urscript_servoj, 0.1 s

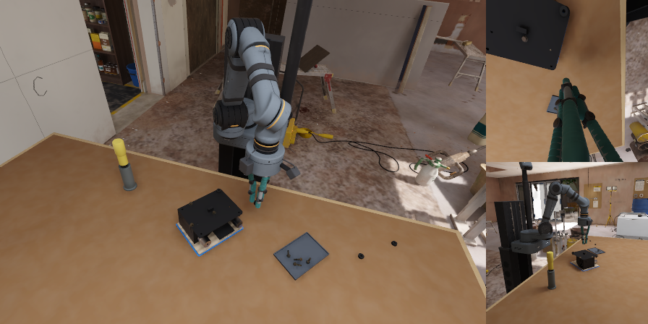R joints -1 -33 11 115 -17 63 83, 463 170 129, 0 0 -100, -92 -40 0, 16. Torso joints 640. Base. Camera 999 224 704, -76 -16 -63, -26 96 8
servoj([-0.0101, -0.5844, 0.1896, 2.0111, -0.2949, 1.1029, 1.4567])
rq_move(224)
set_torso([0.640])
set_base([0.000, 0.000, 0.0000])

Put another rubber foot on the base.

servoj([0.0463, -0.5498, 0.2079, 2.0160, -0.2982, 1.0790, 1.4190])
rq_move(228)
